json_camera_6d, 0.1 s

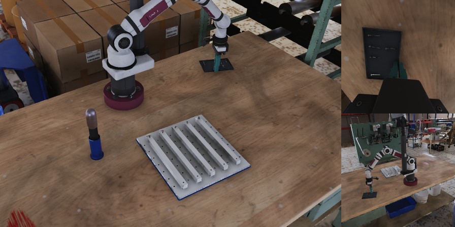R 217 -215 1719, -3 75 66, 20 65 -73, 3. Camera 968, 3 -76 -65
{"arm": {"position": [0.217, -0.215, 1.719], "rotation": [0.978, -0.114, 0.172, 0.204, 0.647, -0.735], "gripper": 0.003}}

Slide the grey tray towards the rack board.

{"arm": {"position": [0.214, -0.206, 1.707], "rotation": [0.979, -0.111, 0.172, 0.202, 0.644, -0.738], "gripper": 0.000}}
